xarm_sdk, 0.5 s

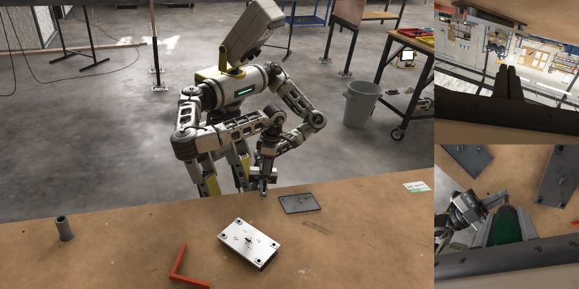R 399 -159 223, 1 1 -100, 53 -85 0, 35. L 393 -153 91, 70 -70 -11, 71 71 0, 2. Base. Camera 944 -883 925, -62 55 -57, 65 76 2
right.set_servo_cartesian([398.7, -158.9, 223.3, -179.9, -0.6, 31.9])
right.set_gripper_position(267)
left.set_servo_cartesian([392.5, -152.9, 91.3, -180.0, 83.7, 135.1])
left.set_gripper_position(13)
base.move(0.0, 0.0, 0.0)

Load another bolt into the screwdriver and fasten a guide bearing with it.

right.set_servo_cartesian([399.7, -158.8, 214.7, -180.0, -0.6, 31.9])
right.set_gripper_position(193)
left.set_servo_cartesian([392.3, -152.9, 91.4, -180.0, 83.7, 135.0])
left.set_gripper_position(0)
